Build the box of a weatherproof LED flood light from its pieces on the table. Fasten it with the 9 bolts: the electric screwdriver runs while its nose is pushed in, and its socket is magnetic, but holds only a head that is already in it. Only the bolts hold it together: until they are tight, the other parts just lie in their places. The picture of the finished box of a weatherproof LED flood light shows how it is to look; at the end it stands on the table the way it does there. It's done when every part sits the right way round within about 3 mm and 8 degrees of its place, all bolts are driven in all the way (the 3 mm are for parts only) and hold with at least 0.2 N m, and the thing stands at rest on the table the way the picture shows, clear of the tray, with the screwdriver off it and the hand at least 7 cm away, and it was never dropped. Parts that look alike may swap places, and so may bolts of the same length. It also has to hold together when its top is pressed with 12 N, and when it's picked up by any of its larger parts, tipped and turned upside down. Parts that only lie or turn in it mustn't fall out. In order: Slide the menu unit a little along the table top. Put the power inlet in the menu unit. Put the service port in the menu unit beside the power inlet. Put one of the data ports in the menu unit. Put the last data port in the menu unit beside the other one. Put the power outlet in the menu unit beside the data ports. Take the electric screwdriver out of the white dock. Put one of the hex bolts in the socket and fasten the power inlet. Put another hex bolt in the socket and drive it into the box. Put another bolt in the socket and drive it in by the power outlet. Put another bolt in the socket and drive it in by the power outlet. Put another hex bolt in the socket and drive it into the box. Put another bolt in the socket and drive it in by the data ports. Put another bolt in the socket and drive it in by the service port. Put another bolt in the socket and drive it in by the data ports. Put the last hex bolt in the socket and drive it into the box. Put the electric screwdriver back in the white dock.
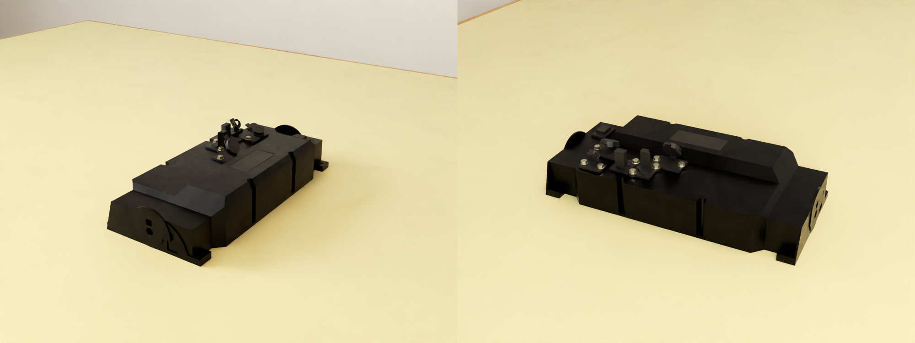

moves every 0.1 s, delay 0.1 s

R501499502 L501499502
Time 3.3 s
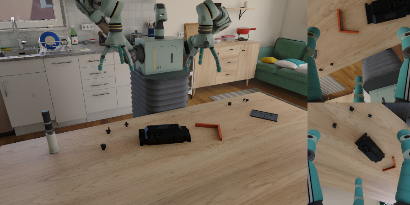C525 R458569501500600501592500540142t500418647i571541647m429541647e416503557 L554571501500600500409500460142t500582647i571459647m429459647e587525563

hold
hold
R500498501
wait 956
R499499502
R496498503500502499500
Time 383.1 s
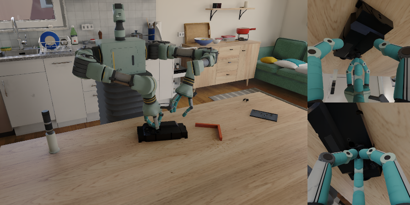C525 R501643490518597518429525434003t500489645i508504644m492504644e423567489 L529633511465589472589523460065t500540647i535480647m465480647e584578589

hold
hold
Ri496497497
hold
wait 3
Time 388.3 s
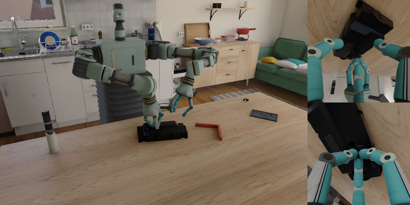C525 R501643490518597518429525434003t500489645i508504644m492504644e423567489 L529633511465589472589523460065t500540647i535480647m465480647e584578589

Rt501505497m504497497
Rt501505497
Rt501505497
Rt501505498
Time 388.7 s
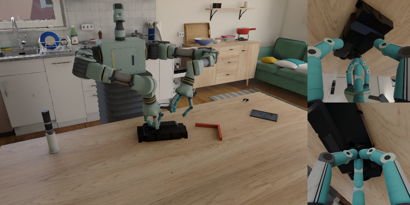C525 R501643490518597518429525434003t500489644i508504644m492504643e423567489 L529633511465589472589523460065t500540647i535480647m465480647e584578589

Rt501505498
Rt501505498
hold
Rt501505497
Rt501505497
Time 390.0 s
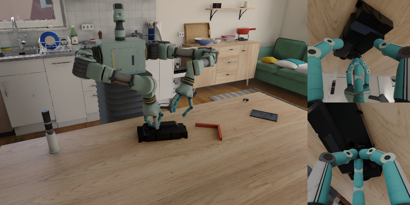C525 R501643490518597518429525434003t500489645i508504644m492504643e423567489 L529633511465589472589523460065t500540647i535480647m465480647e584578589

Rt501505497
Rt501505497
R499499501t501505497m504497497
R499500501t501505497
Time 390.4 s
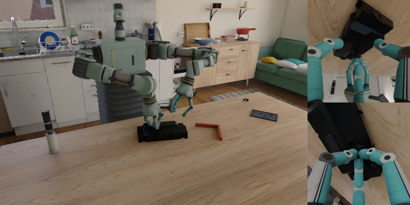C525 R501643490518597518429525434003t500489645i508504644m492505644e423567489 L529633511465589472589523460065t500540647i535480647m465480647e584578589

R499501502
Rt501504498m504497498
R498501501t501504498
Rt501505498
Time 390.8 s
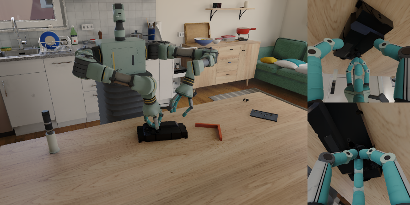C525 R501643491518597518429525434003t500489644i508504644m492504643e423567489 L529633511465589472589523460065t500540647i535480647m465480647e584578589

R498500500t501505498
R498500500i496497497
R498500499t501505497
Rt501505497
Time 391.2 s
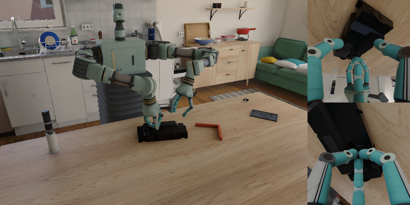C525 R501644491518597518429525434003t500489645i508504644m492504644e423567489 L529633511465589472589523460065t500540647i535480647m465480647e584578589

R498499499t501505497
R498499499t501505498
Rt501504498
R498500500t501504498
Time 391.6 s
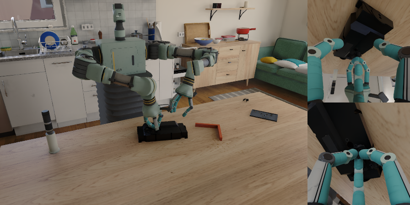C525 R501644490518597518429525434003t500489644i508504644m492504644e422568489 L529633511465589472589523460065t500540647i535480647m465480647e584578589

R499500502497500501500t501505498
R500500503493500503500t501505498
R501499505490500505500t501505498
R501499505489500506500t501505497
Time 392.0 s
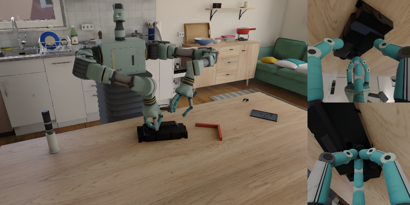C525 R501645490517597515429523434003t500489645i508504644m492504644e423567489 L529633511465589472589523460065t500540647i535480647m465480647e584578589

R501500506490500506500t501505497
R501501504491500505500t501505497
R501502504493500504500t501504498
Rt501504498
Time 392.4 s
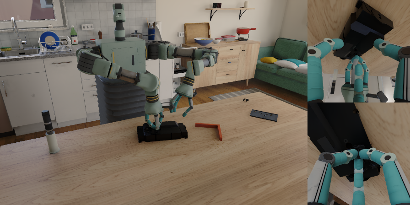C525 R501645491510599503427510432003t500490644i508504644m492505644e429562491 L529633511465589472589523460065t500540647i535480647m465480647e584578589

R499502501t501504498i496497498
R499502501t501505498
R499503501t501505498
R499502501t501505498
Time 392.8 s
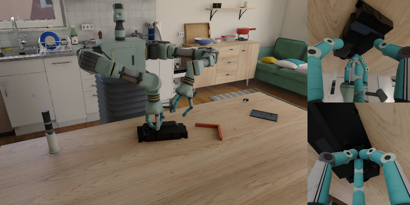C525 R502646491508600499427506432003t500489644i508504644m492505644e431562492 L529633511465589472589523460065t500540647i535480647m465480647e584578589

R498502500t501505497
R498502500t501505497
Rt501504497
R498502500t501505498m505497497
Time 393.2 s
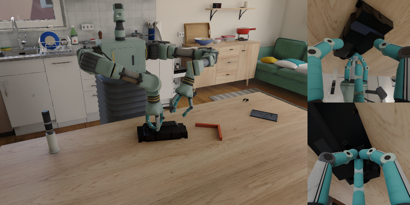C525 R502647491508600500427506432003t500489644i508504644m492504644e431563492 L529633511465589472589523460065t500540647i535480647m465480647e584578589

Rt501505498
Rt501505498
Rt501505497
Rt501505497
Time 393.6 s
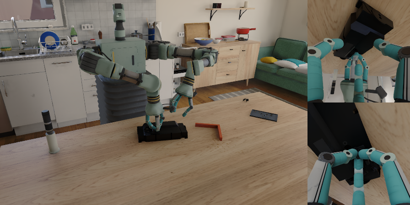C525 R502647492508600499427506431003t500489645i508504643m492504643e431563492 L529633511465589472589523460065t500540647i535480647m465480647e584578589

Rt501505497
Rt501505498m504497498
Rt501506498
Rt501506498
Rt501506497i497498498
Rt501506497
Rt501506497
Rt501506497
Rt501506497i497498499
Rt501506497
Rt501506497
Rt501506497
Rt501506497
Rt501506497
Rt501506497
Rt501506497
Rt501506497
Rt501506497
Rt501506497
Rt501506497
Rt501506497
Rt501506497
Rt501506497
Rt501506497
Rt501506497
Rt501506497
Rt501506497
Rt501506497
Rt501505498i498499499m503498498
Rt500502499i499500499m501499499
R498500500t500499500i501500500m499500500
R498499500t500498500i502501500m498501500
R498498500t500497500i503501500m497502500
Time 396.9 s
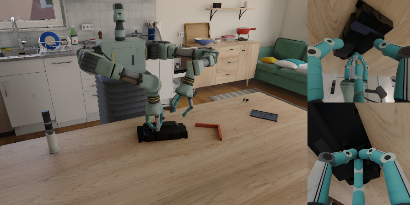C525 R502648491508600499427506431004t500488645i508504643m492504644e431563492 L529633511465589472589523460065t500540647i535480647m465480647e584578589

R498497501
R498496501
R498494501t500499500i502502501m498501501
R499492501t500498501i503503502m497502502
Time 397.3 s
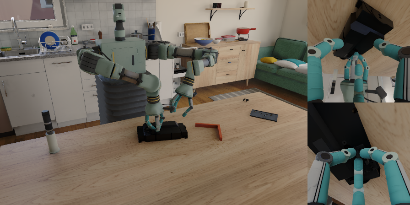C525 R501647491508600500427506432010t500485645i511505643m489506643e431563492 L529633511465589472589523460065t500540647i535480647m465480647e584578589

R498488500t500497501i504503502m496503502
R498482500t500493501i507505502m493505502
R497475501t500491501i509505502m492505502
R497471502t500495501i505503501m495503501
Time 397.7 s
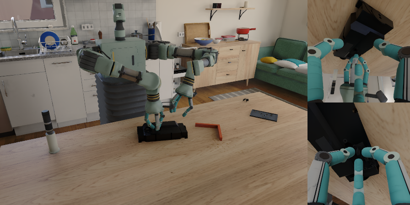C525 R501644491508600499427506432018t500482646i515508645m485508645e430560492 L529633511465589472589523460065t500540647i535480647m465480647e584578589

R498473502t500493501i507504501m493504501
R499479501t500495500i505503500m495503500
hold
R499494501
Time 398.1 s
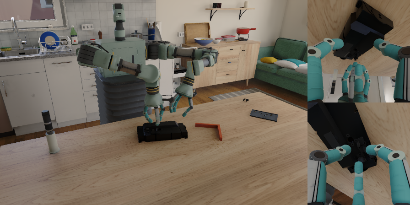C525 R501635491508600499427506431036t500473647i522513647m477513647e429555492 L529633511465589472589523460065t500540647i535480647m465480647e584578589

hold
hold
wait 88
L500495502
L502491503500500499500t500499500i499501500m501501500
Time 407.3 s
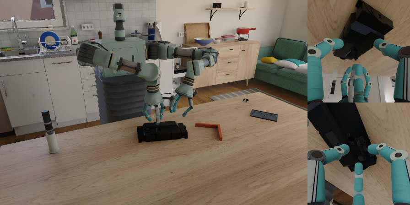C525 R501634492508600500427506432040t500472647i525514646m476514647e428554493 L529633511465589472589523460065t500540647i535480647m465480647e584578589

L510486509500499498500t500498499i497502499m502502499
L520485516501499496500t500494498i492504498m507504498
L532488525502499494500t500490498i488507497m511507497
L540493533502499492500t500490498i487507497m513507497
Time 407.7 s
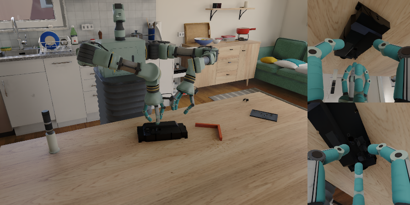C525 R501634491508600500427506432040t500472647i525514646m476514647e429554493 L532630513467590472590521461059t500538646i532481646m467481646e585575592

L546497537502499491500t500491498i490506497m511506497
L548498539502499491500t500503502i503498502m497498502
L549499539502499491500t500503502m494497503
L549500539503498491500
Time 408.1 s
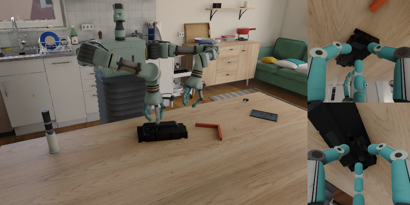C525 R501634492508600500427506432040t500472647i525514646m476514647e428554493 L548628525476593473592513463035t500528644i521488644m479488643e588573606

L549500539503498491500
L548500539503498491500
L549500540502499491500
L549501540502499490500
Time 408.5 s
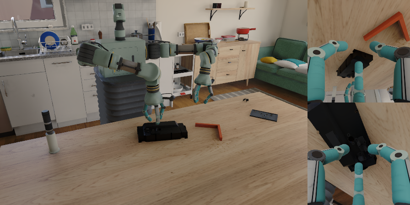C525 R501634492508600500427506432040t500472647i525514646m476514647e428554493 L565629538486596476593505465047t500532646i527484646m473484646e590572621

L550501540502498490500i499501500m501501500
L549501539502498490500t500496499i494504498m506503498
L548500539502498491500t500492498i490506497m510506497
L548500539502499491500t500490498i488507496m512507496
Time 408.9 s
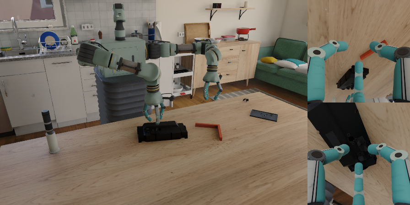C525 R501634492508600500427506432040t500472647i525514646m476514647e428554493 L583630552497597478594495467045t500531646i526485646m474485646e588573635

L548499539502498491500t500492498i490506497m510506497
L547498539502498490500t500494499i493504498m508504498
L547498538502498490500m504502500
L547499538502499490500t500495499i496502499m504502499
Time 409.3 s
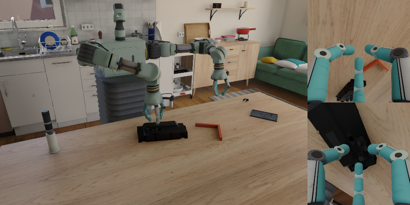C525 R501634492508600500427506432040t500472647i525514646m476514647e428554493 L600630565507598480594486468020t500521644i514492642m486492642e586574647

L548500539502499491500t500495499i496502499m504502499e493507520
L548500540502498491500t500505503i508495505m492495504
L547500541502498491500
L547499540502498490500t500506503i507496504m493496504
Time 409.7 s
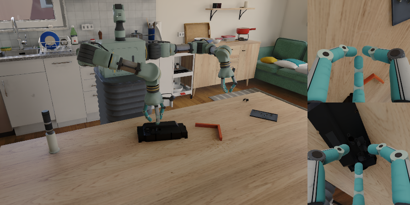C525 R501634492508600500427506432040t500472647i525514646m476514647e428555493 L618631578518597482592477469013t500517643i511493642m489493642e583576655

L547499539502499490500t500500501i500501500m500500501e494505513
Re503499501 L548500539502498490500t500495498i493504497m507504497
L547500538502498491500t500491497i489507495m511507495e496506507
R499498500 L547500537502498491500t500491496i489506495m511507495
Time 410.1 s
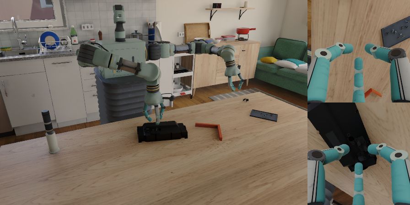C525 R501634492508600500427506432040t500472647i525514646m476514647e428555493 L635631592529594484590468470024t500521646i517490645m483490646e580577661

L539501531501499492500
L529500524501499494500t500506503i508495504m492495504
L516499515
L507498508
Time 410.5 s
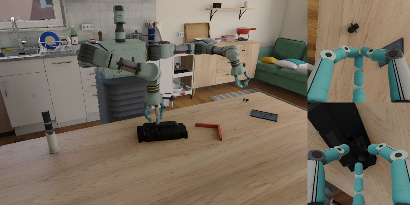C525 R501634491508600499427506432040t500472647i525514646m476514647e428555493 L650632603537592486587460471005t500514643i508495642m492496642e579578663

L501498503500500498500m495497502
hold
L499498500500500499500
L499498500
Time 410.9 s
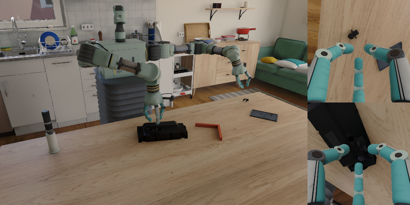C525 R501634491508600499427506432040t500472647i525514646m476514647e428555493 L652632605539591487586459471025t500521647i517490646m483490646e579578663

hold
hold
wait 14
L499500500t500502500i502499500m498499500
L502503500501500502500
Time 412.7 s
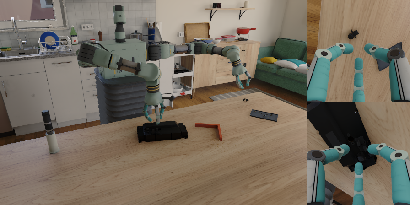C525 R501634491508600500427506432040t500472647i525514646m476514647e428555493 L652632605539591487586459471025t500521647i517490646m482490646e579578663

L506509499501500504500
L511516497502500507500
L516523495503500509500
L520528495504500511500
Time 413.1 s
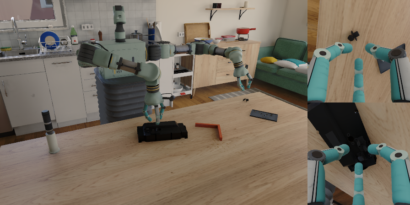C525 R501634491508600499427506432040t500472647i525514646m476514647e428555493 L654636604534593488588464470029t500523647i519489646m480489647e581578660

L521530495504500511500
L520530496504500510500
L516527497503500508500
L512523498502500505500
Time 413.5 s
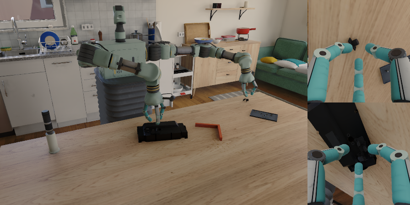C525 R501634491508600499427506432040t500472647i525514646m476514647e428555493 L662647602521597493592478469029t500523647i519489646m480489647e587579643

L507517499501500503500
L503511500
L500505501
L499501501
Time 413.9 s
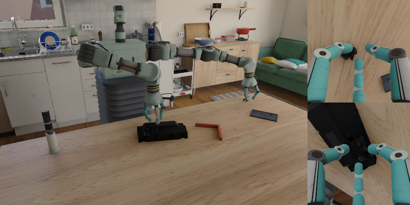C525 R501634491508600499427506432040t500472647i525514646m476514647e428555493 L665654602517598494593482469029t500523647i519489646m480489647e589582631

hold
hold
L498498500
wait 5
L497499501
L497502501
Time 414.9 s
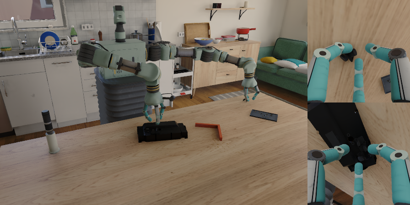C525 R501634491508600500427506432040t500472647i525514646m476514647e428555493 L665654602517598494593482469029t500523647i519489646m480489647e589583630

L497505501
L498506501
L498505501
hold
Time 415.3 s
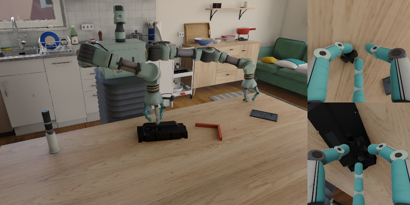C525 R501634491508600499427506432040t500472647i525514646m476514647e428555493 L665656602517598494593482469029t500523647i519489646m480489647e589584630

L497500500
hold
hold
hold
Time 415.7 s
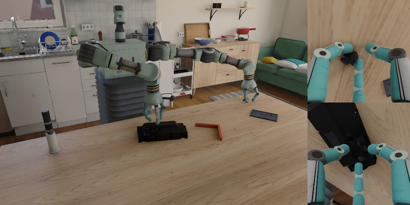C525 R501634491508600500427506432040t500472647i525514646m476514647e428555493 L665657602517598494593482469029t500523647i519489646m481489646e589584629

Lt500499500
Lt500495498i496502498m504502498
Lt500492497i491505496m509505496
Lt500490496i488507495m512507495
L498498501
Lt500495498m508504497
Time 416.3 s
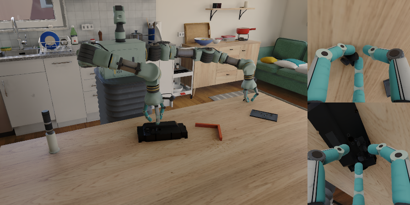C525 R501634491508600500427506432040t500472647i525514646m476514647e428555493 L665657602517598494593482469018t500517645i515492644m485492644e589584629

Lt500500501i496500499m504500499
Lt500499500i493501497m507501497
hold
hold
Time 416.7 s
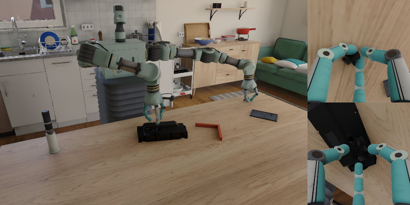C525 R501634491508600500427506432040t500472647i525514646m476514647e428555493 L665657602517598494593482469011t500512643i514495644m487495644e589584629

hold
hold
Lm507501497
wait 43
Lt500502501i496500499m504499499
Lt500501500i493501497m507501497
Lt500499500
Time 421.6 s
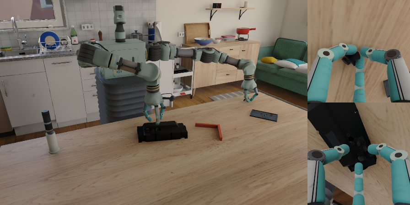C525 R501634491508600500427506432040t500472647i525514646m476514647e428555493 L665657602517598494593482469011t500512643i514495644m487495644e589584629

hold
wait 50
L498497500
L497495500
L497490500
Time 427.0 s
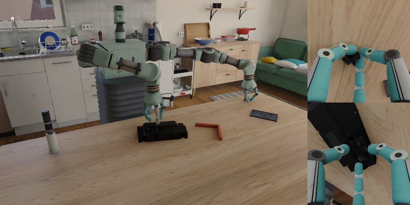C525 R501634491508600500427506432040t500472647i525514646m476514647e428555493 L665657602517598494593482469010t500510643i514495644m487495644e589584629

L497484501
L498479501
L498478501
L497479501
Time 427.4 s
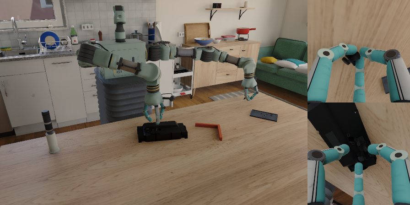C525 R501634491508600500427506432040t500472647i525514646m476514647e428555493 L665654602517598494593482469010t500510643i514495644m487495644e589583631

L497483501
L497488501
hold
L498496500
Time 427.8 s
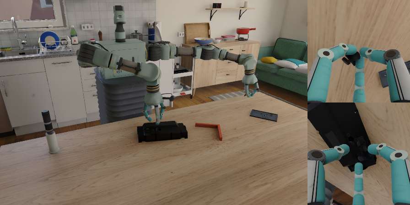C525 R501634491508600499427506432040t500472647i525514646m476514647e428555493 L664648602517598494593482469010t500510643i514495644m487495644e589580632

hold
hold
hold
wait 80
B500508500
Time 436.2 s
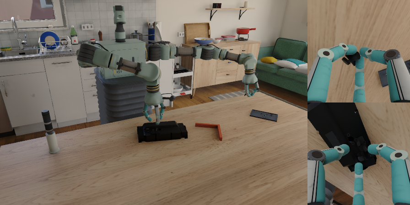C525 R501634491508600500427506432040t500472647i525514646m476514647e428555493 L664648602517598494593482469010t500510643i514495644m487495644e589580632

B501520500
B502532500
B503537500
B502532500
